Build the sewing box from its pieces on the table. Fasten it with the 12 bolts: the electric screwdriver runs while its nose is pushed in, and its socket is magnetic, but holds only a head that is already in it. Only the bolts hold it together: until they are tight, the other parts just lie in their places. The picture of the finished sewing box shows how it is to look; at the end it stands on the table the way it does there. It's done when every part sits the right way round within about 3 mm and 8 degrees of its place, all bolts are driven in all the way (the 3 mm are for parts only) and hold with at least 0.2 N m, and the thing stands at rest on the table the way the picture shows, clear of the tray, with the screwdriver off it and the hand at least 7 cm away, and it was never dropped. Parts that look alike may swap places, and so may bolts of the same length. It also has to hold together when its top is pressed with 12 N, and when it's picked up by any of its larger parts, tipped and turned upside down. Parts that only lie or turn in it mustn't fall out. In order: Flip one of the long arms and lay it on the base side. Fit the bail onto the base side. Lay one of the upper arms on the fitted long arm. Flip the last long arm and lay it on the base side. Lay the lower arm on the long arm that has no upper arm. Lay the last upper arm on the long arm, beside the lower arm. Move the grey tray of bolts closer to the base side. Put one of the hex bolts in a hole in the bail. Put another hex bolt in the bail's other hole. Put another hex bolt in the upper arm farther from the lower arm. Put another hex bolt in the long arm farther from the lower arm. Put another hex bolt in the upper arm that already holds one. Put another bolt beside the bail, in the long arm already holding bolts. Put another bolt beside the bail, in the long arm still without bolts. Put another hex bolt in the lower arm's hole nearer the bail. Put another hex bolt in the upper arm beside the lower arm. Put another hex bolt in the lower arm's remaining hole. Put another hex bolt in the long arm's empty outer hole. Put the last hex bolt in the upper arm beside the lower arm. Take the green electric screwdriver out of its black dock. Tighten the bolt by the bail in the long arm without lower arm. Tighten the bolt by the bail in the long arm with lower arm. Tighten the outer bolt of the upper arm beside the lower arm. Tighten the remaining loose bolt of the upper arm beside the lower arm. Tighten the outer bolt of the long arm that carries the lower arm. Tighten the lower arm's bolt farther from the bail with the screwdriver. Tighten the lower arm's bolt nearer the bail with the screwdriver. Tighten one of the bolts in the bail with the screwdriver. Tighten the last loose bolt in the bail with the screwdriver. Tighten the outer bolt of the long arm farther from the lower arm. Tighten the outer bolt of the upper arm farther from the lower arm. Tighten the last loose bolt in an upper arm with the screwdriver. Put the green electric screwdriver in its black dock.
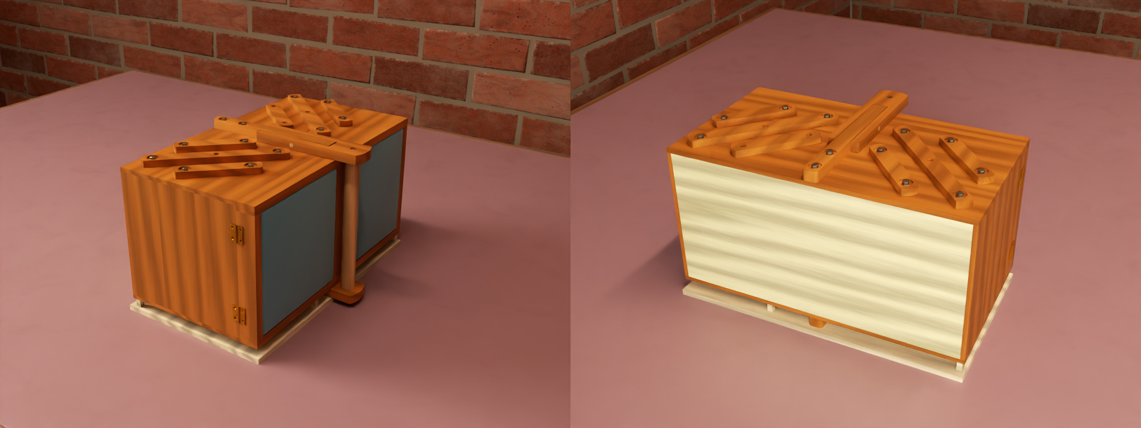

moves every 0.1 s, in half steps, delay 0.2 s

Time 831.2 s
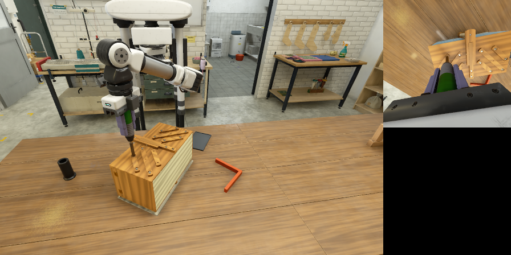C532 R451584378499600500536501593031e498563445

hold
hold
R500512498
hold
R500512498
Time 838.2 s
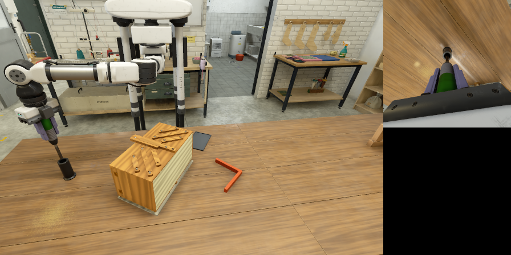C532 R373602396499600500536500593031e455552432

R500536500
R500548500
R500556500e504526499
R500558500
R500556502
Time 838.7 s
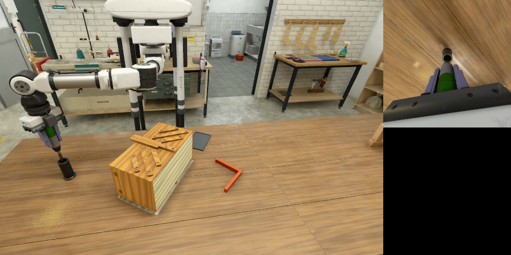C532 R373613395499600500536500593031e455558431

R500546502
R500536500e502514500
R500522500
R500512500500500500515
R500506500
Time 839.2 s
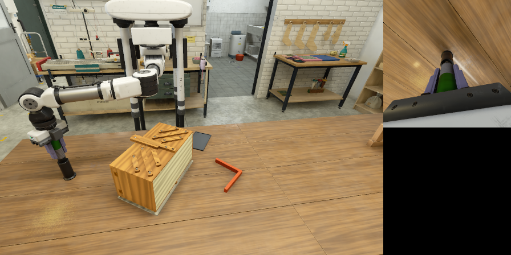C532 R372625396499600500536500593031e456563431

hold
hold
hold
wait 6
R500494500
R500484498
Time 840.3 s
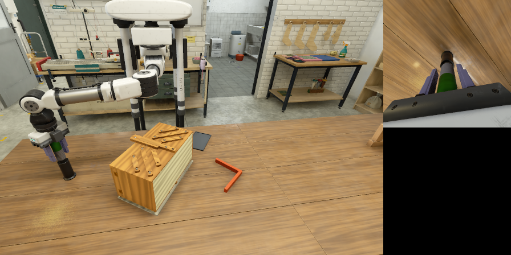C532 R372626396499600500536500593046e455564431

R500466500
R500448500
R500430502
R500418502e497456504
R500418502
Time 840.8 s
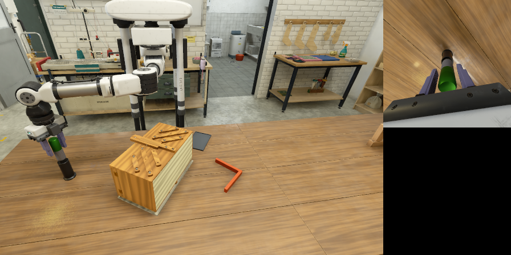C532 R372615396499600500536500593046e455559431

R502428500
R502446500
R500462498e495478505
R498480500
hold
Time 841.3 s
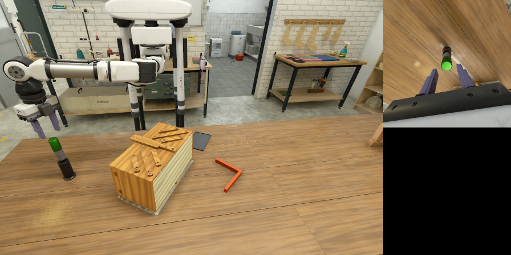C532 R373598396499600500536500593046e454551432

hold
hold
hold
hold
hold
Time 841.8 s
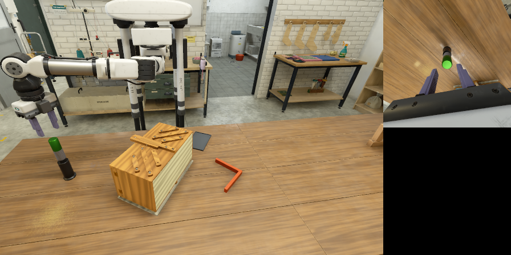C532 R373597396499600500536500593046e454550433

hold
hold
hold
hold
hold
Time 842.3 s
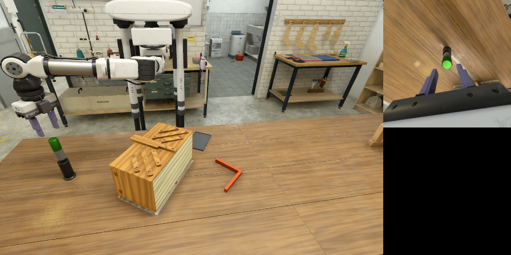C532 R373597396499600500536500593046e454550432

done
